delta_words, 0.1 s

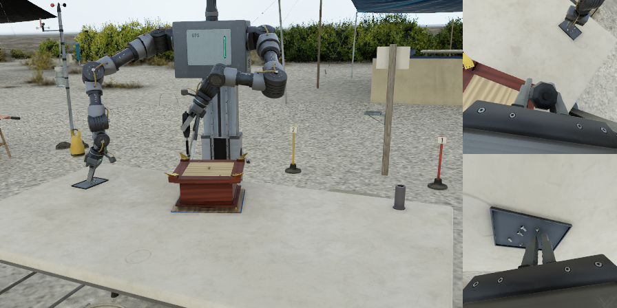R -685 667 2107, -34 94 1, -1 0 -100, 9. L -216 406 2000, -57 82 -5, -9 0 100, 31. Base. Camera 698, -1 26 97, 100 2 0

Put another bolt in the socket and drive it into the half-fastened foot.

R down 2 tipaway 0 open 1 L right 1 close 31
